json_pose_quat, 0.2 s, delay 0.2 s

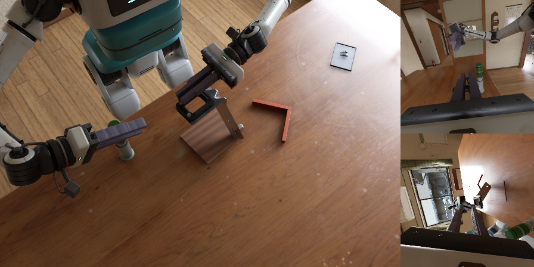R 447 -201 1076, 0 94 -33, -27 -32 -91, 25. L 388 -43 998, 8 -98 -17, -100 -9 1, 11. Base. Camera 868 -302 1828, -38 25 -89, 55 83 0
{"right": {"position": [0.447, -0.201, 1.076], "rotation": [0.573, -0.809, 0.110, 0.078], "gripper": 0.025}, "left": {"position": [0.388, -0.043, 0.998], "rotation": [0.439, 0.567, -0.514, 0.471], "gripper": 0.011}, "base": [0.000, 0.000, 0.000]}

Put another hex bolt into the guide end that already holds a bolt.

{"right": {"position": [0.447, -0.200, 1.076]}, "left": {"position": [0.387, -0.043, 0.994], "rotation": [0.438, 0.566, -0.515, 0.472], "gripper": 0.008}}
